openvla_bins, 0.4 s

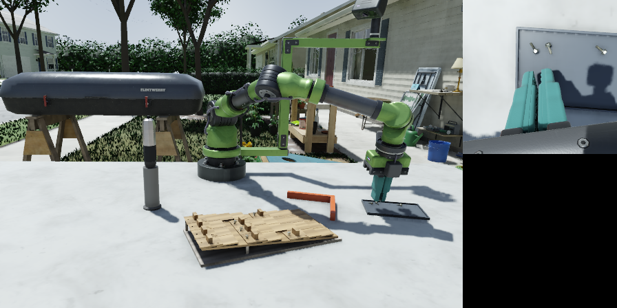R 388 108 904, -2 90 43, 100 0 4, 6. Camera 359, 1 -97 -24

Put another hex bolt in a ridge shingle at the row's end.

127 129 124 127 219 151 19
